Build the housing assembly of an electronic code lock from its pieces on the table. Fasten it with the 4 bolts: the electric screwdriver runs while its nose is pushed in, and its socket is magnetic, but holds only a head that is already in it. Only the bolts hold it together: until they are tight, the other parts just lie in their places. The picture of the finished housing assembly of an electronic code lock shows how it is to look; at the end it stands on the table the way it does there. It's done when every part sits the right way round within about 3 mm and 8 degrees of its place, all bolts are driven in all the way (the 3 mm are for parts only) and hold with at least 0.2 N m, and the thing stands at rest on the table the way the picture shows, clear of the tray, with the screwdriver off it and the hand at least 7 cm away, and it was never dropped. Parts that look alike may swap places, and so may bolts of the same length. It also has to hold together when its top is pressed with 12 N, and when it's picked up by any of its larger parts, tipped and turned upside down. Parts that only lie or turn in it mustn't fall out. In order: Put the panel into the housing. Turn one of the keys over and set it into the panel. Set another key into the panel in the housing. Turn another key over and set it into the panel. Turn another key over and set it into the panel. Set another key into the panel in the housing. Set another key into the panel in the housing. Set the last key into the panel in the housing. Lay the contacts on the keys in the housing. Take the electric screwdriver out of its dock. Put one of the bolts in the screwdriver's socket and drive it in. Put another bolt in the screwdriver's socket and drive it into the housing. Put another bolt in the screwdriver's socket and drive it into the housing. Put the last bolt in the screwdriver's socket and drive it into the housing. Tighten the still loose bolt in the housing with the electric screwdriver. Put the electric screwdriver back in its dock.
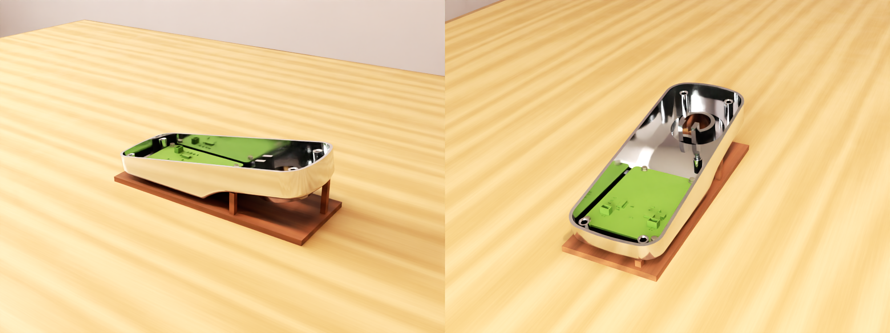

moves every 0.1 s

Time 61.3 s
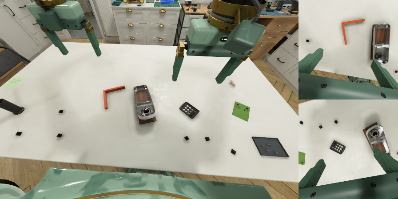C555 R532548301501600502400501507110e602501284 L440549333500600501600500492110e387512286

R500500499 L500499499
hold
hold
R500499500 L500500500
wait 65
R500496499 L500496499e500492497
R500488498 L500488498e501479493
R500479497501500500500 L500478497501500500500e503467489
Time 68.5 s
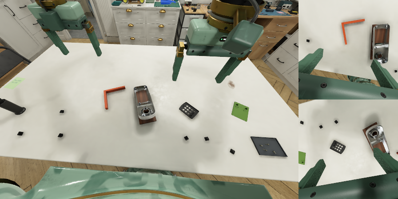C555 R532549302501600502400501507110e602501284 L440550334500600501600500492110e388511286

R500475497e498477492 L500473497e504463489
R500474499e498474492 L500473499e505464490
R500475501e498474493 L500475501e505466493
R500483500e498481496 L500484500e504476496
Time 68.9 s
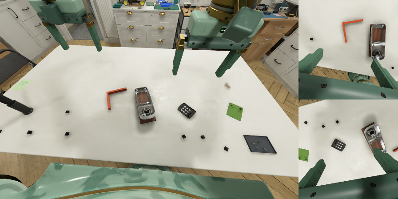C555 R532547306501600503400501507110e601499284 L440547338500600502600500492110e390504286

R500493501 L500493501
R500499502499500500500
hold
R500498500 L500499500500500500500
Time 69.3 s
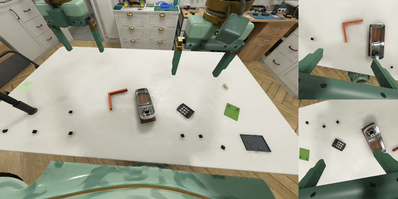C555 R533549308501600501400501507110e601501286 L440550340500600502600500492110e391505287

hold
hold
hold
hold
